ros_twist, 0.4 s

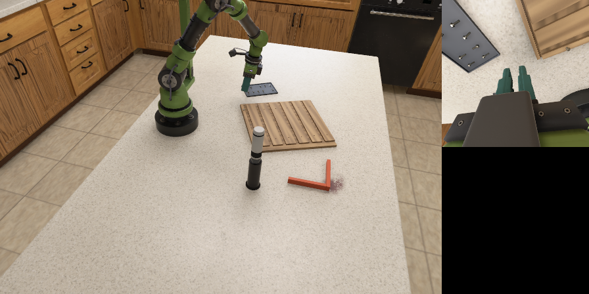R 214 248 68, -18 -2 -98, 16 -99 -1, 14. Camera 465 -930 772, -22 72 -66, 95 30 1

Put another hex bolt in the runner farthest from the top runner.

twist: {linear: {x: -0.010, y: 0.057, z: -0.003}, angular: {x: -0.15, y: 0.39, z: 0.94}}
gripper: {position: 0.014}
